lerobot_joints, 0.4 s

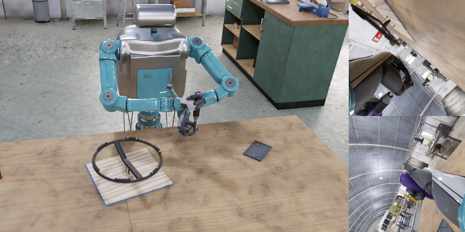R joints 68 9 -75 87 113 24 43, 560 168 325, 0 92 39, 100 0 1, 0, tips 67 95 78, 21 30 77, 5 28 63. L joints 72 31 -104 113 -34 -83 8, 566 117 130, 87 50 3, -50 86 12, 0, tips 19 -41 106, 20 -53 108, 7 -45 63. Torso joints 238. Base. Camera 1921 -369 1093, -82 23 -52, 24 97 5
{"right_j1.pos": 67.8, "right_j2.pos": 9.2, "right_j3.pos": -74.5, "right_j4.pos": 87.0, "right_j5.pos": 113.4, "right_j6.pos": 23.6, "right_j7.pos": 42.9, "right_grip.pos": 0, "right_thumb_x.pos": 66.5, "right_thumb_y.pos": 95.3, "right_thumb_z.pos": 78.2, "right_index_x.pos": 21.0, "right_index_y.pos": 30.2, "right_index_z.pos": 76.7, "right_middle_x.pos": 5.2, "right_middle_y.pos": 27.6, "right_middle_z.pos": 63.4, "left_j1.pos": 72.0, "left_j2.pos": 31.3, "left_j3.pos": -104.1, "left_j4.pos": 113.3, "left_j5.pos": -34.3, "left_j6.pos": -82.8, "left_j7.pos": 8.2, "left_grip.pos": 0, "left_thumb_x.pos": 19.1, "left_thumb_y.pos": -40.7, "left_thumb_z.pos": 106.0, "left_index_x.pos": 19.5, "left_index_y.pos": -53.3, "left_index_z.pos": 107.6, "left_middle_x.pos": 6.8, "left_middle_y.pos": -44.6, "left_middle_z.pos": 62.8, "t1.pos": 238.0, "forward.pos": 0.0, "left.pos": 0.0, "turn_left.pos": 0.0}

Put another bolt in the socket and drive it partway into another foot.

{"right_j1.pos": 69.0, "right_j2.pos": 9.8, "right_j3.pos": -74.6, "right_j4.pos": 88.4, "right_j5.pos": 117.0, "right_j6.pos": 24.1, "right_j7.pos": 40.7, "right_grip.pos": 0, "right_thumb_x.pos": 64.2, "right_thumb_y.pos": 95.3, "right_thumb_z.pos": 80.1, "right_index_x.pos": 21.7, "right_index_y.pos": 30.8, "right_index_z.pos": 65.7, "right_middle_x.pos": 5.7, "right_middle_y.pos": 32.8, "right_middle_z.pos": 57.2, "left_j1.pos": 72.2, "left_j2.pos": 31.3, "left_j3.pos": -103.8, "left_j4.pos": 113.7, "left_j5.pos": -34.1, "left_j6.pos": -82.9, "left_j7.pos": 8.0, "left_grip.pos": 0, "left_thumb_x.pos": 19.3, "left_thumb_y.pos": -44.6, "left_thumb_z.pos": 103.8, "left_index_x.pos": 20.0, "left_index_y.pos": -49.4, "left_index_z.pos": 105.5, "left_middle_x.pos": 6.8, "left_middle_y.pos": -44.6, "left_middle_z.pos": 62.7, "t1.pos": 238.1, "forward.pos": 0.0, "left.pos": -0.1, "turn_left.pos": 0.0}
